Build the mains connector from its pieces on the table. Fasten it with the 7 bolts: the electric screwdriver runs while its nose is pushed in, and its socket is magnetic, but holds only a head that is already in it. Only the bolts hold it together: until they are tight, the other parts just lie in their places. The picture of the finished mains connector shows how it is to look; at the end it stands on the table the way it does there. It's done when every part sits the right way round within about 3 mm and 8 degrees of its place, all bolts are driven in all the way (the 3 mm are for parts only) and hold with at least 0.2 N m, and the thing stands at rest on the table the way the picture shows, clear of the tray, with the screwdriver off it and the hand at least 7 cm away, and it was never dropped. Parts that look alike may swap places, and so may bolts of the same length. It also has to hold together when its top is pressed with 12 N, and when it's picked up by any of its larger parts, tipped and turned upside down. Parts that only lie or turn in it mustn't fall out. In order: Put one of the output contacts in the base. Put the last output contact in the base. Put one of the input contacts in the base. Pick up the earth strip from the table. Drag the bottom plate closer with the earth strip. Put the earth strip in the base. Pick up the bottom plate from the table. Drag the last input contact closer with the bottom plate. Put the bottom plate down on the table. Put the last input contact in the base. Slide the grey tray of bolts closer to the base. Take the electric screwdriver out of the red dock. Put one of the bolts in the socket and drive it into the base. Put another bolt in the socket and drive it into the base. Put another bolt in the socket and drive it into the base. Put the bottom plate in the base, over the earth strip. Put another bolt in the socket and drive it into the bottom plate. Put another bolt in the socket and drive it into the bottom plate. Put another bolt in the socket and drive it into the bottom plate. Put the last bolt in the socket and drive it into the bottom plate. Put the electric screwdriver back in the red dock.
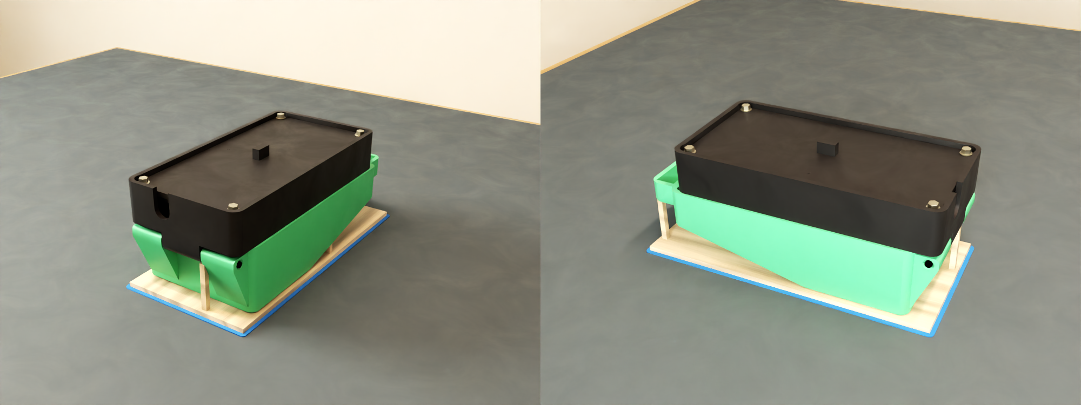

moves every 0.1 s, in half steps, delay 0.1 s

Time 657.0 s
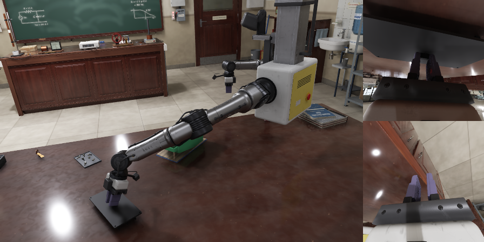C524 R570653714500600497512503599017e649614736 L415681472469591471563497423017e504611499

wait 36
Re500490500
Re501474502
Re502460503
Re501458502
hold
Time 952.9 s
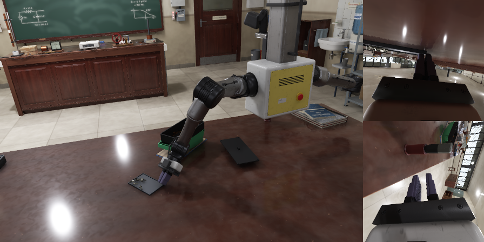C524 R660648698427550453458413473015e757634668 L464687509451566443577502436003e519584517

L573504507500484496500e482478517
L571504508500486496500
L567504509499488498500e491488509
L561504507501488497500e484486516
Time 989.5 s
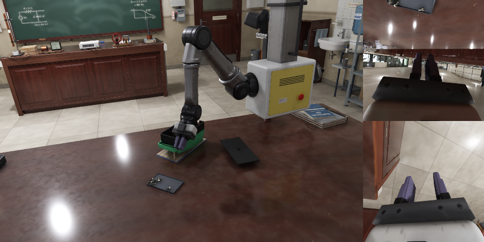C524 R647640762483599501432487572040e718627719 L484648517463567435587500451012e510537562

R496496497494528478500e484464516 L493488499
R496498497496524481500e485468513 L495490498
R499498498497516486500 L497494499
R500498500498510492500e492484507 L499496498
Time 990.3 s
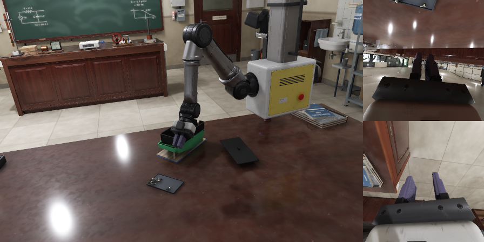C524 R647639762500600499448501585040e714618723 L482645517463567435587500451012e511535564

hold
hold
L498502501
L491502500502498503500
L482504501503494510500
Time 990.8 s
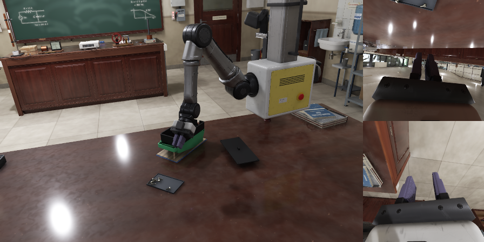C524 R647639762500600499448501585040e714618723 L482645517463567435587500451012e511535564

L471506502504490516500e503510473
L462508505507488521500
L451508507510484526500e508518457
L446510510512478530500e507524450
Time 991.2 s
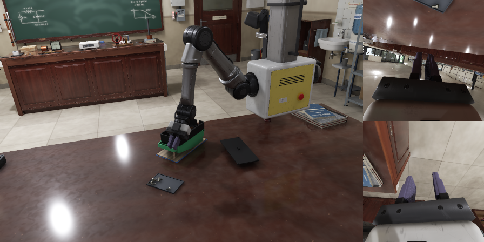C524 R647639762500600499448501585040e714618723 L475647517460565435590514458012e512537559

L441510513514474533500e506530446
L438508516516470537500e506536442
L436506520520466539500e507544439
L436506524524460539500e505548440
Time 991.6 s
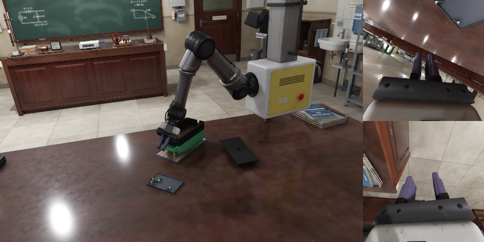C524 R647639762500600499448501585040e714618723 L462648520457561434589540480012e513543548

L439504530528456537500e504554441
L443502534530452534500e502560442
L450500537534450529500e501564444
L455500543539450524500e499566450
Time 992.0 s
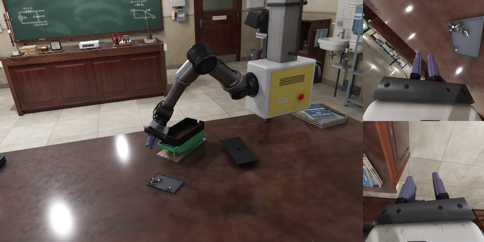C524 R647639762500600499448501585040e714618723 L449649527463565433575563519012e514555536

L461496549541450520500e497568458
L469494554543450515500e496568463
L474488556544452510500e496568468
L478484558546456504500e494566473
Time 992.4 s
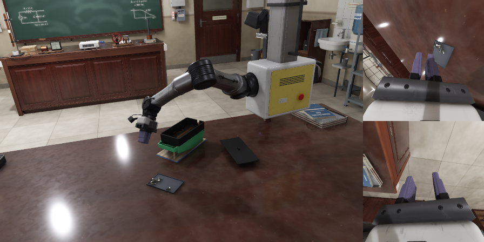C524 R647639762500600499448501585040e714618723 L442648537477580444551559563012e513569526

L482480558547462501500e493564479
L486476556545466498500e491558484
L491474553541470495500e491552489
L494472547537476493500e491548491
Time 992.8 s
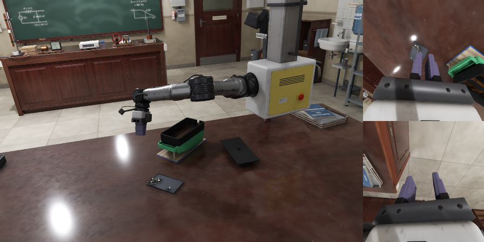C524 R647639762500600499448501585040e714618723 L438642550491596472527529592012e511585521

L496472541535482492500
L498474533530486492500e494534497
L499478526524490494500
L499482519517494497500e497522499
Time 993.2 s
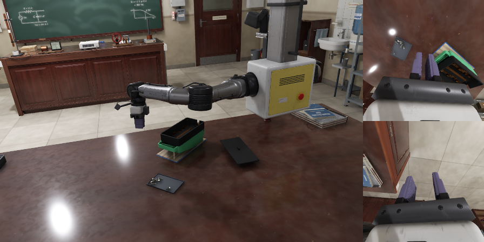C524 R647639762500600499448501585040e714618723 L438637557497600492517509598012e510591520

L500488512511496499500
hold
hold
L500500500500500500500
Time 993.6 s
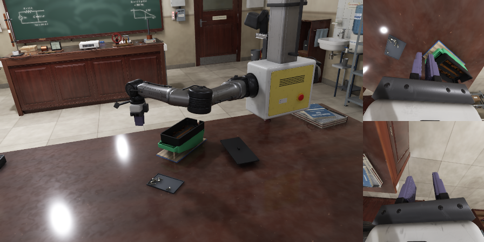C524 R647639762500600499448501585040e713618723 L437635559499600498515502599012e509594520

hold
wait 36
B498500494
B493501480
B487502462
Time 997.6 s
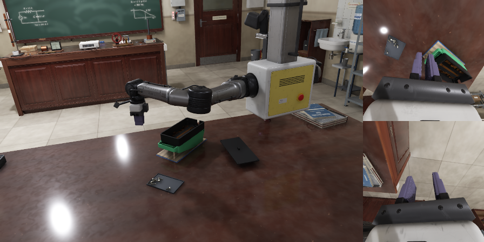C524 R648639761500600499449501586040e714618722 L437635561499600498516502599012e509594521

B482502447
B479502437
B477501434
B479499439
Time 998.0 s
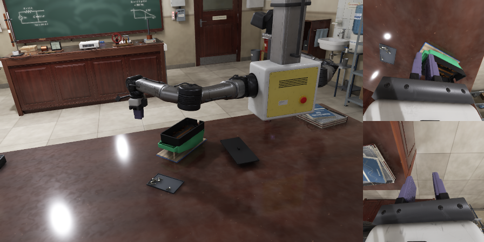C524 R675639747500600499463501593040e731618701 L434635584499600499532502595012e499594531

B482499448
B487499462
B493499480
hold
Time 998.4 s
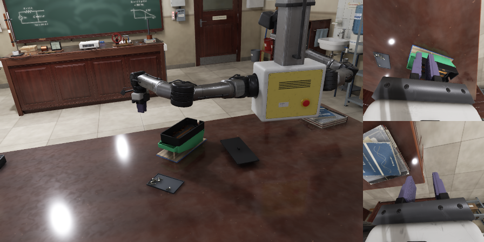C524 R696639731500600499477501597040e747618675 L435635603498600499545502589012e491594543

hold
hold
hold
hold
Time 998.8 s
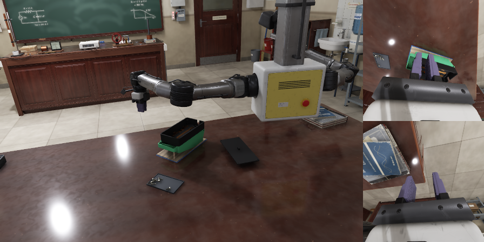C524 R696639731500600499477501597040e748618674 L435635603498600499545502589012e491594544

hold
hold
hold
hold
hold
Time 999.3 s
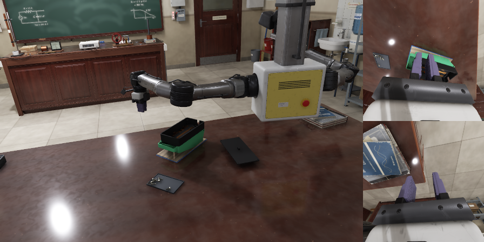C524 R696639731500600499477501597040e748618674 L435635603498600499545502589012e491594544

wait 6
R496500497500502500504
R486500487500506500500e503488498
R470498475500512500503e505476497
R451496458500520500500e504462500
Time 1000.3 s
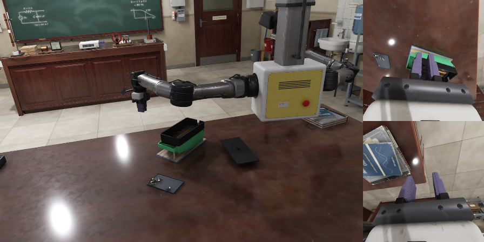C524 R694638729500600499480501598040e748616673 L435635603498600499545502589012e491593544

R434496443500526500505e500460504
R424496435500530500500
R421492432498532501504
R418492431498532501500
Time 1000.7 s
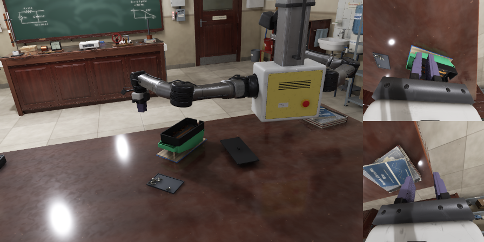C524 R680638717500600499499501600047e746611676 L435635603498600499545502589012e491594544

R417492430500532500500e470480528
R419494429500532500500
R420494430499532503504
R418496431499532503500
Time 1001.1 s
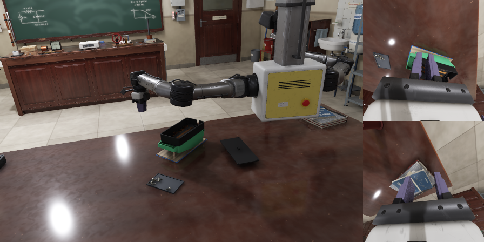C524 R665636704501600500520500598047e741608680 L435635603498600499545502589012e491594544

R418492431500532500500
R420494430498532501500e430480544
R421494432498532501504 Le500502500
R419494433500532500500e415480541
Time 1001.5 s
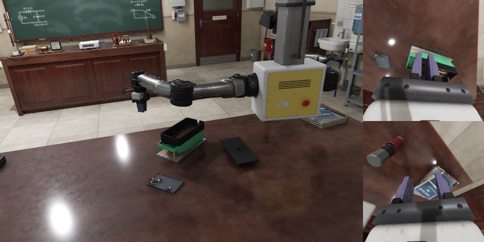C524 R648635689500600500542500591051e728605689 L435635603498600499545502589012e491593544

R423500433500530500500
R436504444501526502500
R452516460498520501500
R474520478498510501500
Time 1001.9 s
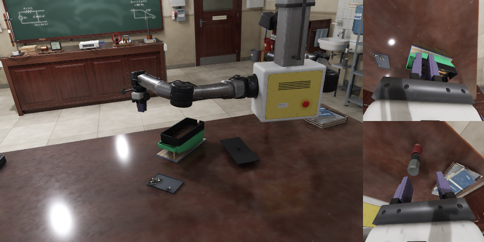C524 R631636675500600500563500578055e708602697 L435635603498600499545502589012e491595544

R489518492498504501504
R496510497
hold
R500500500501500502497
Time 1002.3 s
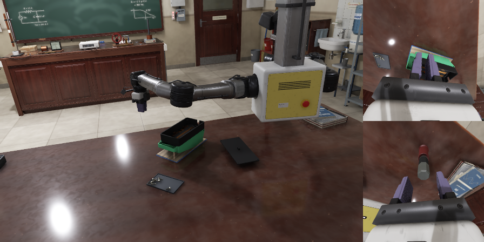C524 R629639673500600499565501576059e706604698 L435635603498600499545502589012e491595544

hold
R501500502500500500500
R500500500
hold
